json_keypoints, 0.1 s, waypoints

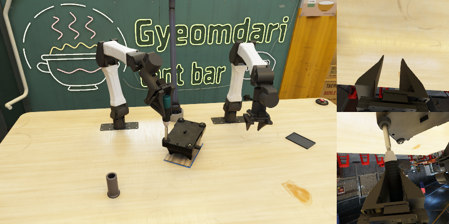R 359 -84 233, 65 48 -59, -59 81 0, 31. L 330 303 121, 16 -2 -99, 14 99 0, 45. Camera 1266 -185 761, -86 10 -49, 12 99 1
{"right": {"points": [280.6, -141.7, 303.7, 374.1, -105.0, 233.2, 343.6, -63.6, 233.1]}, "left": {"points": [310.3, 305.9, 239.9, 334.2, 335.1, 121.4, 325.2, 270.7, 121.5]}}

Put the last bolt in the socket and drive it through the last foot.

{"right": {"points": [279.1, -142.3, 304.3, 370.7, -101.4, 235.1, 346.2, -67.7, 235.2]}, "left": {"points": [309.9, 305.9, 239.4, 333.8, 334.9, 120.9, 325.1, 270.4, 121.2]}}
